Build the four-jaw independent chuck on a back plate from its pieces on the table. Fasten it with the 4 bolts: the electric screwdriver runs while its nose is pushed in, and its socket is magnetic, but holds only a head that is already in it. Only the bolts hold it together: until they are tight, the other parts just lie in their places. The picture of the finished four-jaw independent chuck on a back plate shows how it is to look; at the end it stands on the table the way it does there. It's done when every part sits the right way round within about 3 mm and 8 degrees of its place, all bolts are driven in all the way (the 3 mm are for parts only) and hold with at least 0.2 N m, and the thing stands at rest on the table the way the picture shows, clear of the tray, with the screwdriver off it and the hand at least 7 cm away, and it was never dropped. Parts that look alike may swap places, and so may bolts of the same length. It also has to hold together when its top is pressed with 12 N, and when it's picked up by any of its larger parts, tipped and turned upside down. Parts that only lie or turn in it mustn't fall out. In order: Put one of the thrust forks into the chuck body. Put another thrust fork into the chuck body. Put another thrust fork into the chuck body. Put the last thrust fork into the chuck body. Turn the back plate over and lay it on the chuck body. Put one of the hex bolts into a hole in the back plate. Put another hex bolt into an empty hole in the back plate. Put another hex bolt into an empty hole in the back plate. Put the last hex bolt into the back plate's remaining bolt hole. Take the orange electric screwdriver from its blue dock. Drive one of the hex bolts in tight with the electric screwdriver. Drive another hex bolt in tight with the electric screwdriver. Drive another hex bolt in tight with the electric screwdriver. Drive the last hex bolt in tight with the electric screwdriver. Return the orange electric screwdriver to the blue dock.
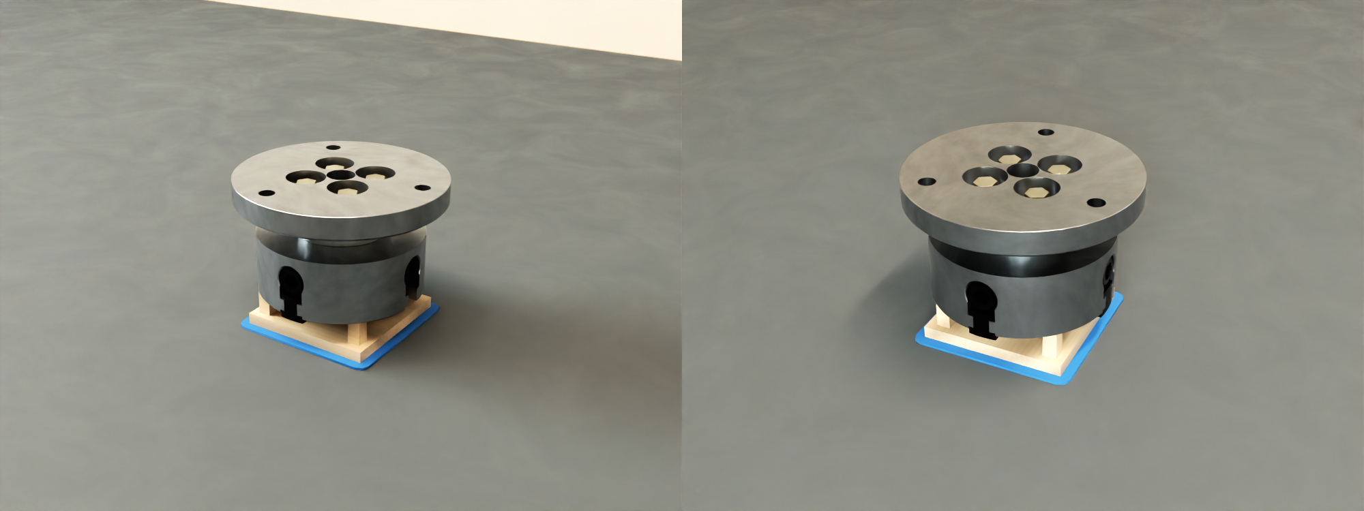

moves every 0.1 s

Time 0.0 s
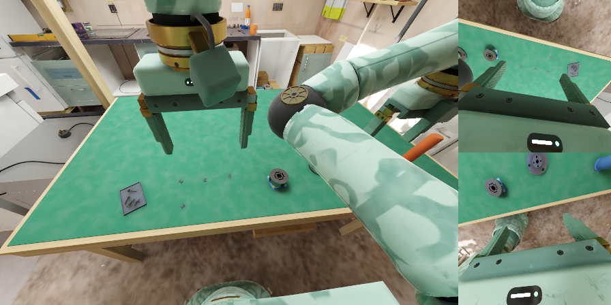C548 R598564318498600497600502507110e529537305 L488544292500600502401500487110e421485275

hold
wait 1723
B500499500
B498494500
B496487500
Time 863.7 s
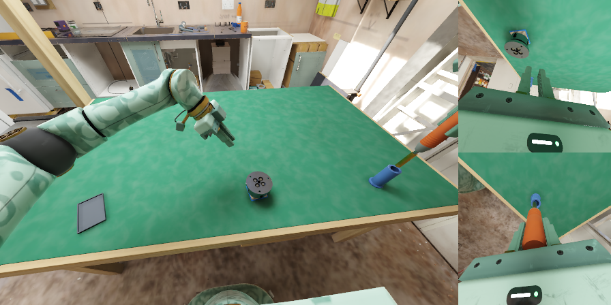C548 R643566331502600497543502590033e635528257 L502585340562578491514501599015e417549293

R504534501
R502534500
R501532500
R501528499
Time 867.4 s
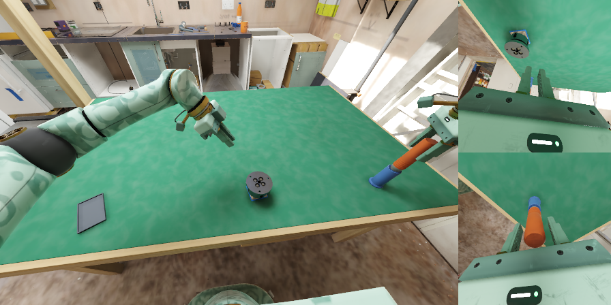C548 R644586331502600497543502590052e636533255 L502585340562578491514501599015e417549293

R500465500
R500465501
R499468500
R499474500
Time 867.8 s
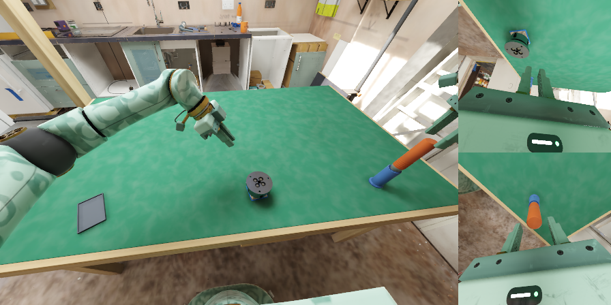C548 R644572332502600497543502590052e635530257 L502585340562578491514501599015e417549293

R499482500
R499490500
R500495499
hold
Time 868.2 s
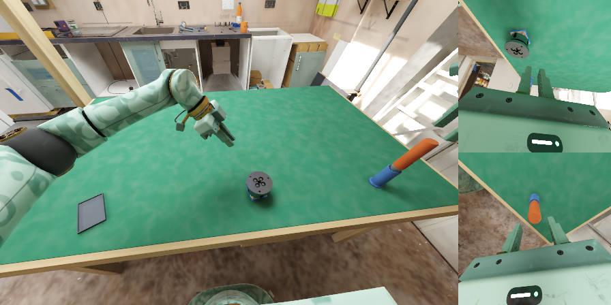C548 R644567332502600497543502590052e635529258 L502585340562578491514501599015e417549293

hold
hold
hold
hold
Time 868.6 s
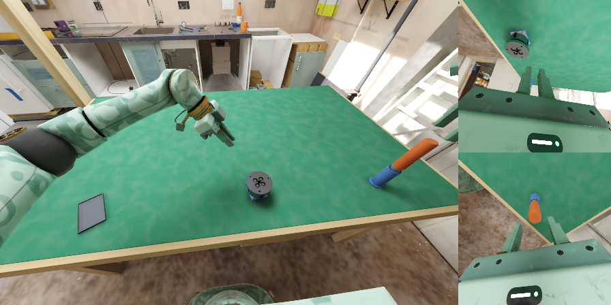C548 R644567332502600497543502590052e635529258 L502585340562578491514501599015e417549293

hold
hold
hold
hold
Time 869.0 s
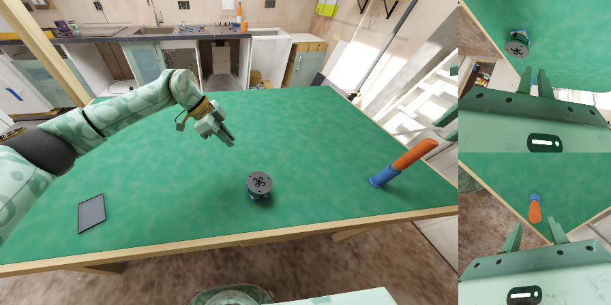C548 R644567332502600497543502590052e635529258 L502585340562578491514501599015e417549293

done
